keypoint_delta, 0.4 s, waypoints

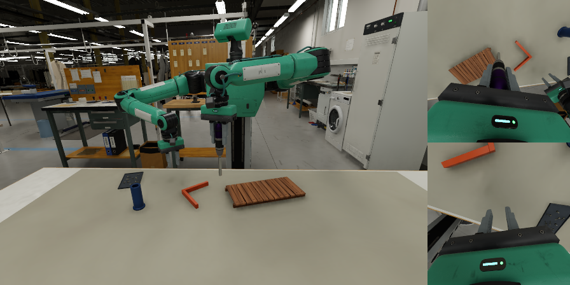R -207 417 898, 1 100 4, -88 3 -48, 30. L 10 233 678, 0 100 0, -90 0 44, 29. Base. Camera 515, -1 33 94, 100 4 0

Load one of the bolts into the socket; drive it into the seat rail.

R403501493476501499526500499 L500499500527501487474500513 B500500500
